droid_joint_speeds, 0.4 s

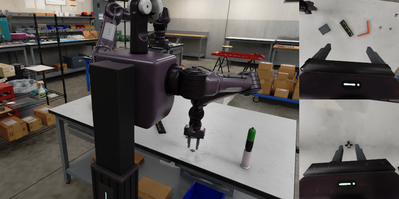R joints 85 34 -121 104 -58 -13 148, 396 -142 31, 0 0 -100, -17 98 0, 36. L joints 147 17 -136 79 -83 56 132, 524 184 480, 0 0 -100, 0 100 0, 110. Torso joints 758. Base. Camera -655 -508 719, 79 50 -35, 54 -84 2

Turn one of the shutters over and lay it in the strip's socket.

[-0.05, -0.02, -0.01, -0.04, 0.04, -0.03, -0.02, 0.67, 0.00, 0.00, 0.00, 0.00, 0.00, 0.00, 0.00, 0.00, 0.000, 0.000, 0.000, 0.000]
